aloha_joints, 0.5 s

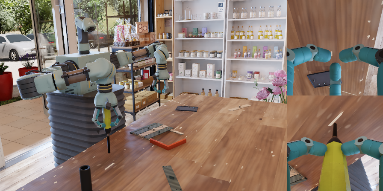R joints 95 63 -83 108 -126 124 -12, 441 -350 188, -2 2 -100, -97 -25 2, 25, tips 0 -22 132, 19 7 132, -15 13 132. L joints 112 64 -106 130 -113 105 -121, 369 294 173, 0 0 -100, -88 -47 0, 15, tips 0 15 132, 13 -8 133, -14 -8 133. Torso joints 294. Base. Camera 1131 -1192 592, -50 83 -25, 86 51 -3
[1.956, 1.118, -1.852, 2.262, -1.978, 1.827, -2.114, 0.10, 0.000, 0.015, 0.132, 0.013, -0.008, 0.133, -0.014, -0.008, 0.133, 1.653, 1.106, -1.454, 1.893, -2.196, 2.158, -0.206, 0.18, 0.000, -0.022, 0.132, 0.019, 0.007, 0.132, -0.015, 0.013, 0.132, 0.294, 0.000, 0.000, 0.000]

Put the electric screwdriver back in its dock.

[1.956, 1.118, -1.851, 2.263, -1.978, 1.827, -2.113, 0.10, 0.000, 0.015, 0.132, 0.013, -0.008, 0.133, -0.014, -0.008, 0.133, 1.699, 1.155, -1.466, 1.782, -2.232, 2.212, -0.174, 0.07, 0.000, -0.011, 0.126, 0.007, -0.001, 0.123, -0.003, 0.004, 0.122, 0.294, 0.000, 0.000, 0.000]
